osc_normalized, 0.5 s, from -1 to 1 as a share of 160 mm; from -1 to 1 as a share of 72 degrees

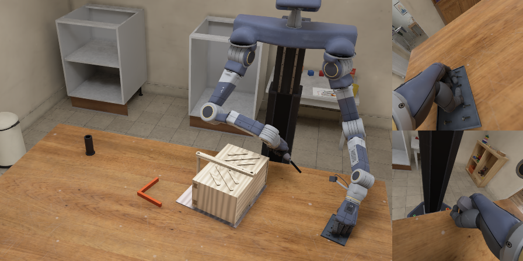R 214 -5 89, -20 -20 -96, -78 62 3, 0, tips 35 64 103, 20 37 68, 5 36 68, -9 33 64, -22 31 61. L 541 296 -1, 3 -20 -98, -99 16 -6, 3, tips 18 -34 106, 18 -61 108, 6 -43 74, -10 -41 66, -21 -39 60. Base. Camera 1864 80 1230, -81 -23 -53, -28 96 2

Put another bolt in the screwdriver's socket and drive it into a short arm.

[0.000, 0.000, 0.000, 0.000, 0.000, 0.000, 1.00, 0.000, 0.000, 0.000, 0.000, 0.000, 0.000, 0.000, 0.000, 0.000, 0.000, 0.000, 0.000, -0.003, -0.006, 0.006, 0.000, 0.000, 0.000, 0.000, 0.000, 0.000, 1.00, 0.003, -0.015, -0.003, 0.007, 0.041, 0.001, 0.000, 0.000, 0.000, 0.000, 0.000, 0.000, 0.000, 0.000, 0.000, 0.000, 0.000, 0.000]
